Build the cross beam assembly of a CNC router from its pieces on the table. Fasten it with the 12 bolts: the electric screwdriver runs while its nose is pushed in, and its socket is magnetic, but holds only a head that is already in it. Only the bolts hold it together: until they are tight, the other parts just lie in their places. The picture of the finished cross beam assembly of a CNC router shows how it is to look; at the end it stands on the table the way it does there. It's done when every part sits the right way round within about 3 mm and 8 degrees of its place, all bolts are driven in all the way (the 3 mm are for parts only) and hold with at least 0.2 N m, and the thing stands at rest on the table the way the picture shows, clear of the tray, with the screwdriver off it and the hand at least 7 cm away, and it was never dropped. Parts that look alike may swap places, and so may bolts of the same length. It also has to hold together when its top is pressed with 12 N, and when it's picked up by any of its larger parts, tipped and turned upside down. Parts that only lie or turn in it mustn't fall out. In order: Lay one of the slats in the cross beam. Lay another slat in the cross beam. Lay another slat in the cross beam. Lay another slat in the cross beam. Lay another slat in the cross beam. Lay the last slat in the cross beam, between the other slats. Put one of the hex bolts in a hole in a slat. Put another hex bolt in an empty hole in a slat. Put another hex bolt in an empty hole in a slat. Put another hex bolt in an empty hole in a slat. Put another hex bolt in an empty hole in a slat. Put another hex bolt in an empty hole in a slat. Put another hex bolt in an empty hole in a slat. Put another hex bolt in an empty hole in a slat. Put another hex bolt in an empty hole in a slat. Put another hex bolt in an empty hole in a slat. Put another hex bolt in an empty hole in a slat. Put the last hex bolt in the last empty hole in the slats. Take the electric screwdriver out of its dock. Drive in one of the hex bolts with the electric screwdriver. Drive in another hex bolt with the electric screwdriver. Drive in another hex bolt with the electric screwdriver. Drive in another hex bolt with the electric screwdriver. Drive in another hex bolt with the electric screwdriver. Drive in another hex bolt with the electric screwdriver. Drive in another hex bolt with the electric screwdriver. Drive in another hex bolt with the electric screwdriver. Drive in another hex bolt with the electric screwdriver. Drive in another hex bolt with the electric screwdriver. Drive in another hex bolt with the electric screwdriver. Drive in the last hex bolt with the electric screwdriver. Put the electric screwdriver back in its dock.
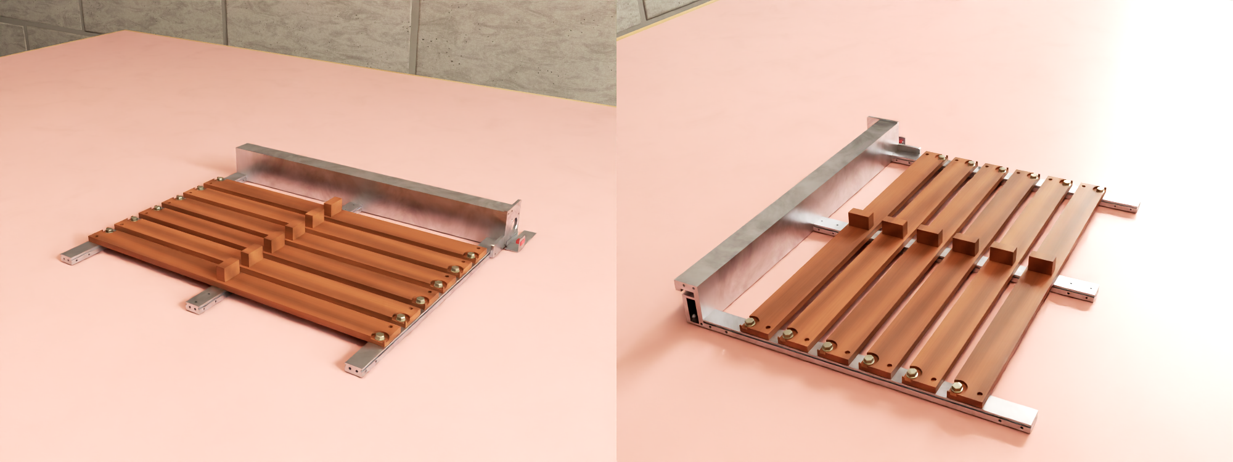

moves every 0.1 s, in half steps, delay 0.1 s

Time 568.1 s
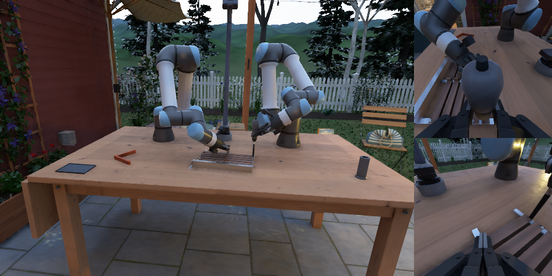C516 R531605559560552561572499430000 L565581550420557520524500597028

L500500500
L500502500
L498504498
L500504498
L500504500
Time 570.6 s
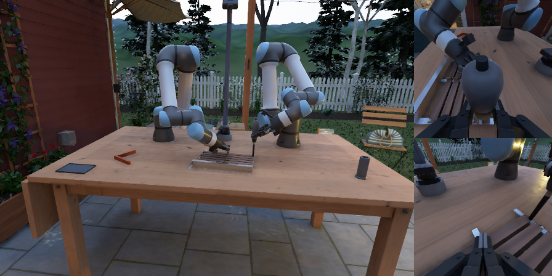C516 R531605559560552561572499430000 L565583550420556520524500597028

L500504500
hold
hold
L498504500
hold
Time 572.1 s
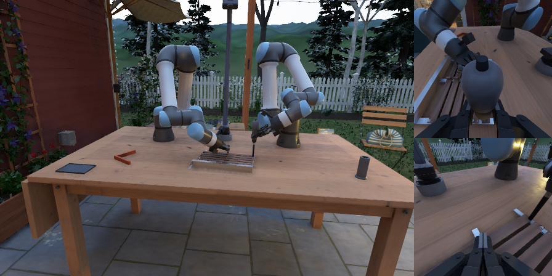C516 R531605559560552561572499430000 L565583550420557520524500597028

hold
hold
L500504500
hold
L500504502
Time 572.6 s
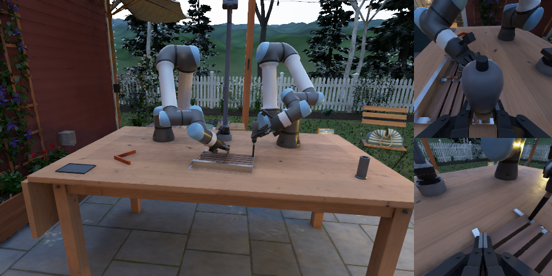C516 R531605559560552561572499430000 L565583550420557520523500597028

hold
hold
L500504500
hold
hold
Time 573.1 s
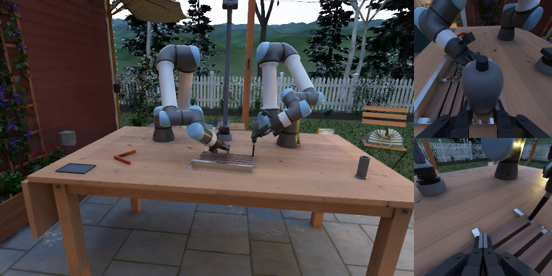C516 R531605559560552561572499430000 L565583550420556520524500597028

hold
hold
hold
hold
hold
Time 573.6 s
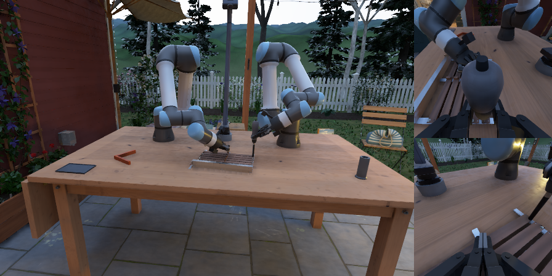C516 R531605559560552561572499430000 L565583550420557520524500597028

hold
hold
hold
hold
hold
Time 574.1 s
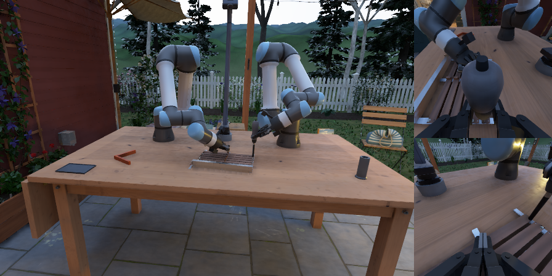C516 R531605559560552561572499430000 L565583550420557520524500597028

hold
hold
hold
hold
hold
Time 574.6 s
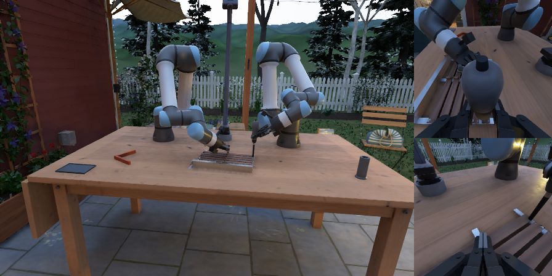C516 R531605559560552561572499430000 L565583550420557520524500597028

hold
hold
hold
hold
hold
hold
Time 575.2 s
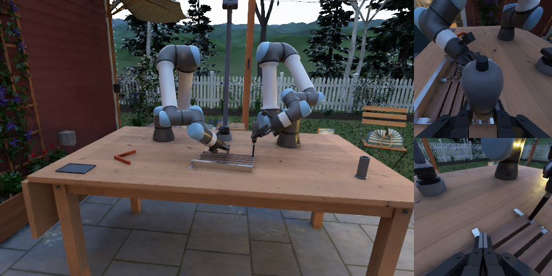C516 R531605559560552561572499430000 L565583550420557520524500597028

hold
hold
hold
hold
hold
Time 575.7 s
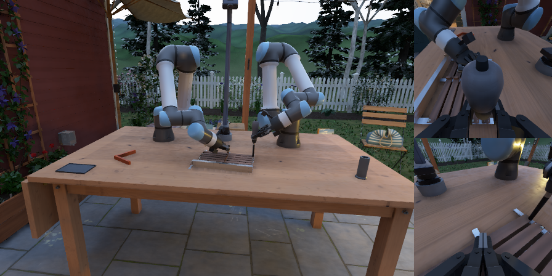C516 R531605559560552561572499430000 L565583550420557520524500597028

hold
hold
hold
hold
hold
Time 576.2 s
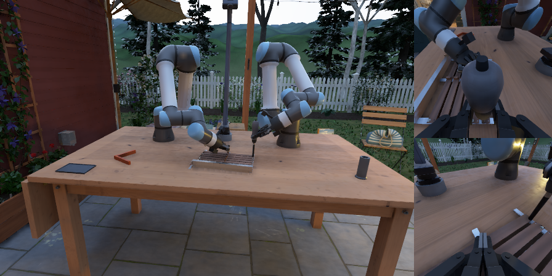C516 R531605559560552561572499430000 L565583550420557520524500597028

hold
hold
hold
hold
hold
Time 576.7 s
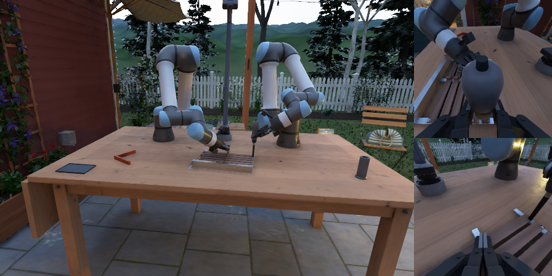C516 R531605559560552561572499430000 L565583550420557520524500597028

hold
hold
hold
hold
L500502500
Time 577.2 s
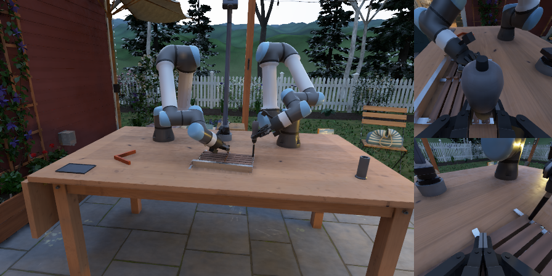C516 R531605559560552561572499430000 L565583550420557520524500597028

L498496500
L498490500
L500486502
R500508502 L504482499
L511482496
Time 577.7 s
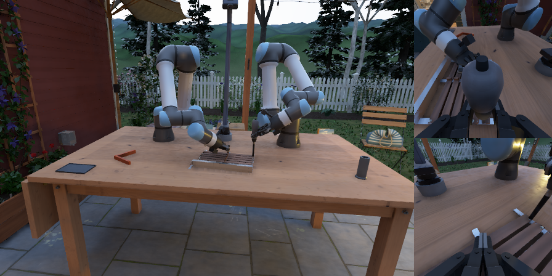C516 R531605559560552561572499430000 L565581550420557520524500597028

R500506502 L525478493
L539470491
R500508502 L545466490
L548464487
R500506502 L541468488
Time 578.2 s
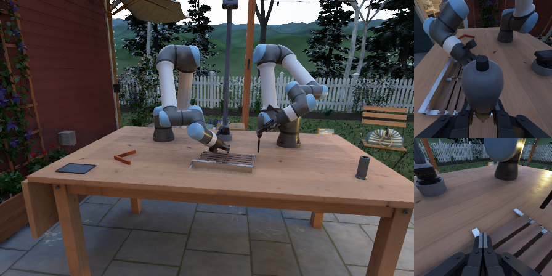C516 R531605559560552561572499430000 L573575548420557519524501597028

L529476493
L517484495
hold
hold
hold
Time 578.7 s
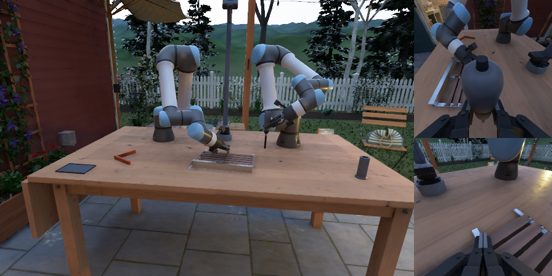C516 R531605559560552561572499430000 L579569546420557520525500597028

hold
hold
hold
hold
hold
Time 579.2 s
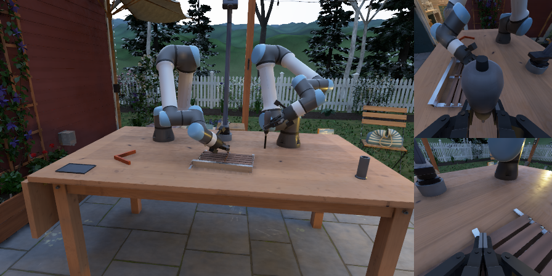C516 R531605559560552561572499430000 L579569546420557520525500597028

hold
hold
hold
hold
hold
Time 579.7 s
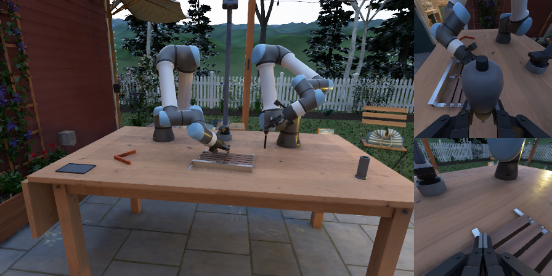C516 R531605559560552561572499430000 L579569546420557520525500597028

hold
hold
hold
R500506502500500502508
R500500502498500502500
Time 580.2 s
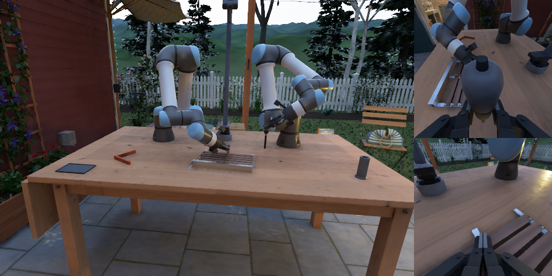C516 R531605559560552561572499430000 L579569546420557520525500597028

R502490500496498501500
R500472490492492501500
R498458478487486505500
R496452468481476506500
R495454464475466507500
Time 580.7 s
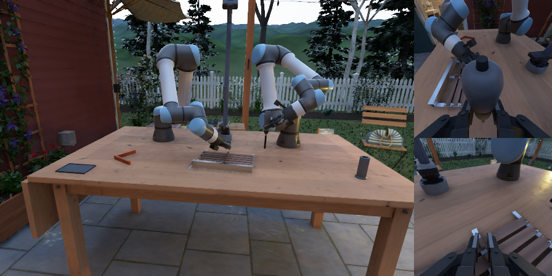C516 R531599556554558561577496436014 L579569546420557520525500597028

R493464463473458509503
R494478467472452511496
R495492474476446511500
R496496480480444512500
R497500482484444511500
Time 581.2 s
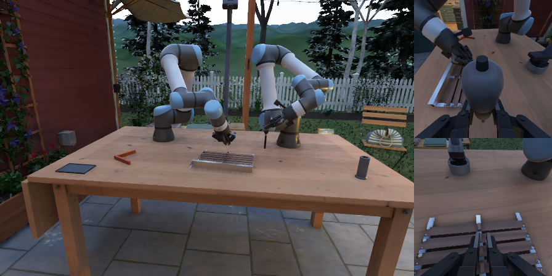C516 R529592548522576561597492476010 L579569546420557520525500597028

R497502484488442512500
R495502485494440513500
R495500485499442514500
R497500484503442516503
R499502484507442515503
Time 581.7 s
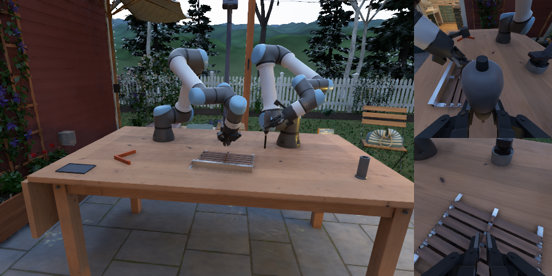C516 R528592544486581557597501523010 L579569546420557520525500597028

R497502484513444516503
R497502482517444517497
R496508476522446520500
R495514472524450520500
R494526471526456520500
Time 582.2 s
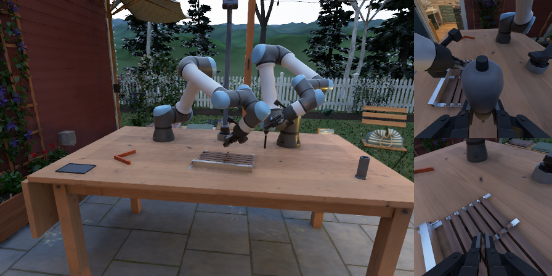C516 R527593538444568548569506572004 L579569546420557520525500597028

R497534472523466516500
R497540474519476513500
R498536480512484510500
R498528488
R499518496
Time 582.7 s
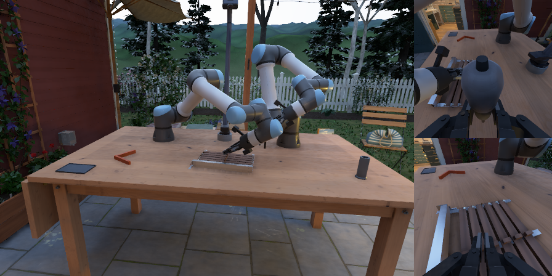C516 R526601531427553542549499587004 L579569546420557520525500597028

hold
hold
hold
hold
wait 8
R500504500
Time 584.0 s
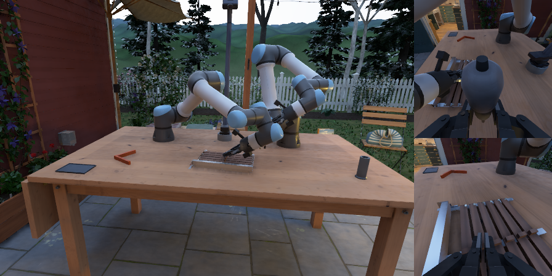C516 R526602531426553542549500587004 L579569546420557520525500597028

R500510500
R500514500
R500514498
R500514498
R500512498
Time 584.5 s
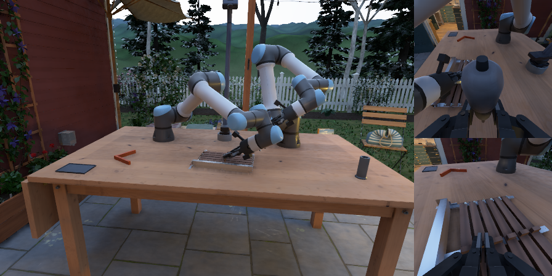C516 R526605531426553542549500587003 L579569546420557520525500597028

hold
R500510498500498498497
hold
R500508500
hold
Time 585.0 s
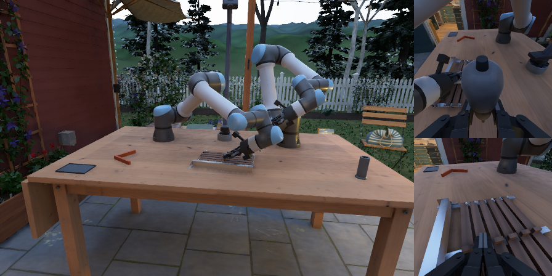C516 R526605531426553541548500587000 L579569546420557520525500597028

hold
hold
hold
hold
hold
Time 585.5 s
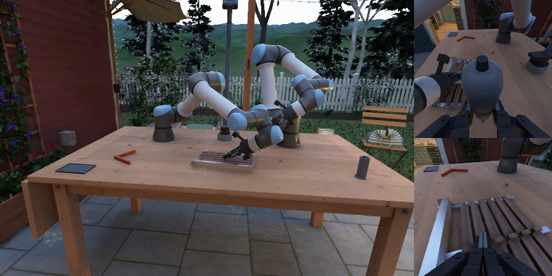C516 R526605531426553541548500588000 L579569546420557520525500597028

hold
hold
hold
hold
hold
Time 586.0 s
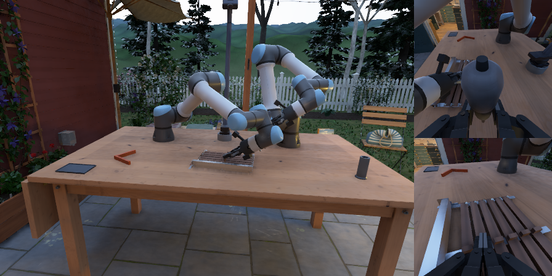C516 R526605531426553541548500588000 L579569546420557520525500597028

hold
hold
hold
L496500501
L487500505
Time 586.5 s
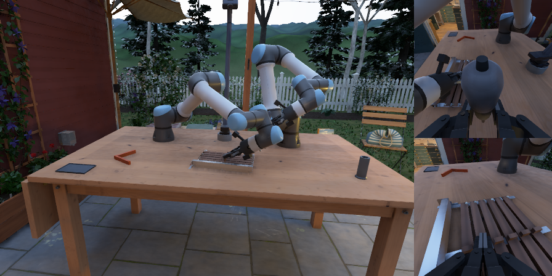C516 R526605531426553541548500588000 L579570546420557520525500597028

L471500509
L452502515
L432502519500500500500
L413504526
L404502530
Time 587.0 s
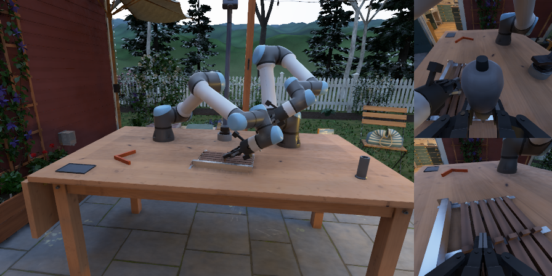C516 R526605531426553541548500588000 L564571551421557521526499597028

L402500531498496502500
L406498530500490502500
R502508502 L416498528502480502500
L423498525503472504500
L433498521505464505500
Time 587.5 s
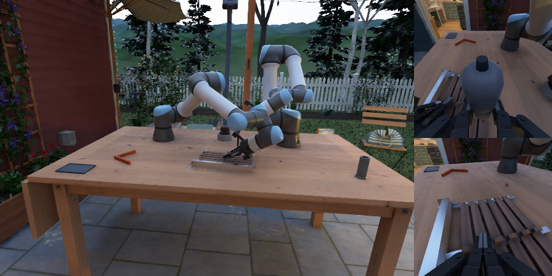C516 R526605531426553541548500588000 L540571558420558512514498599028

L441496519507460507500
L444496519508458509500
L446498516506456509500
L444498517506454509500
L442498515506450511500
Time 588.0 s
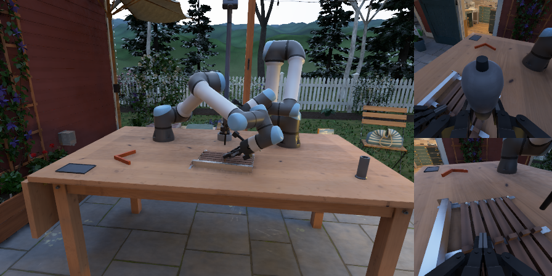C516 R526605531426553541548500588000 L526571562418555486478492597028

L440500515506448511500
L438504518505448513500
L444510517502452512500
L454518513500458510500
L465524511499470506500
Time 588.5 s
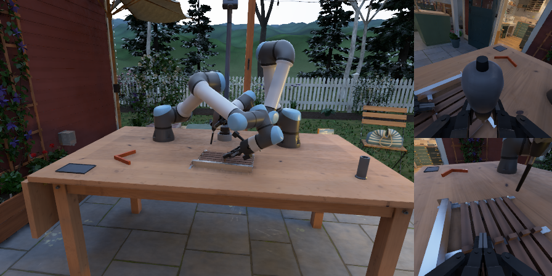C516 R526605531426553541548500588000 L510573566429549450436484575028

L479526508501480504500
L489524506501490504500
L496520503500496502500
L500512500
hold
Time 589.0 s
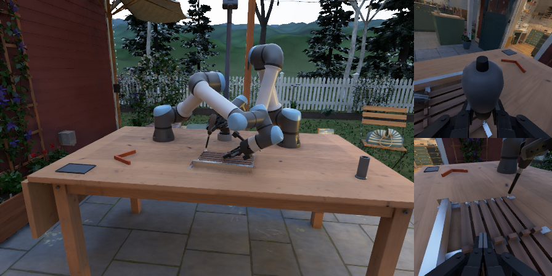C516 R526605531426553541548500588000 L507578568432547443430482569028

hold
hold
hold
hold
hold
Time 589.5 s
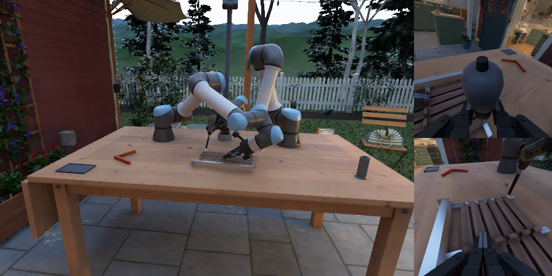C516 R526605531426553541548500588000 L507578567433547443430482569028

hold
hold
hold
hold
hold
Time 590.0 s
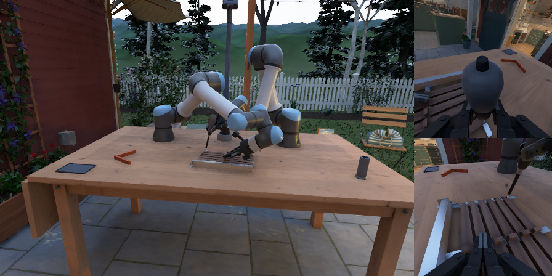C516 R526605531426553541548500588000 L507578567433547443430482569028

hold
hold
hold
hold
hold
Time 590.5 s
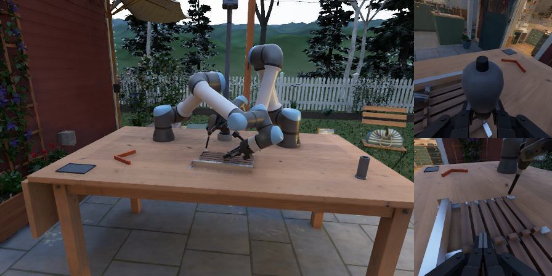C516 R526605531426553541548500588000 L507578567433547443430482569028

hold
hold
hold
hold
hold
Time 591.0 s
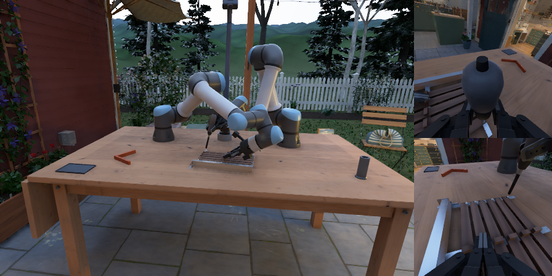C516 R526605531426553541548500588000 L507578567433547443430482569028

hold
hold
L500500500
L498504502
L496508503
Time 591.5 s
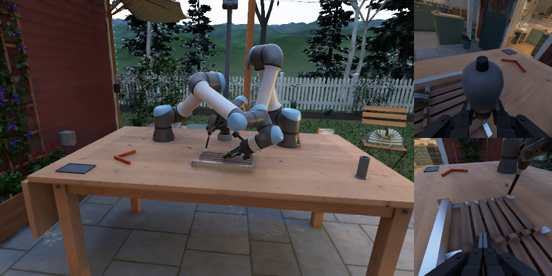C516 R526605531426553541548500588000 L507578567433547443430482569028

L496510503
L496512503
L496510503
L498506502
L500504500
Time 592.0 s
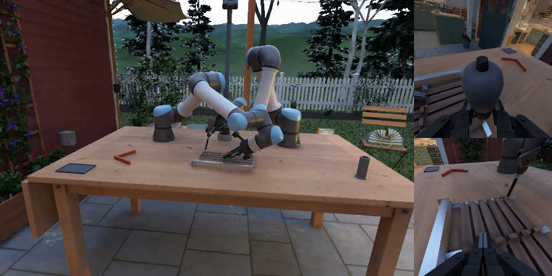C516 R526605531426553541548500588000 L506581568432547443430482569028

L500504500
hold
L500502502
L500502502500500498500
L496502503499500494500
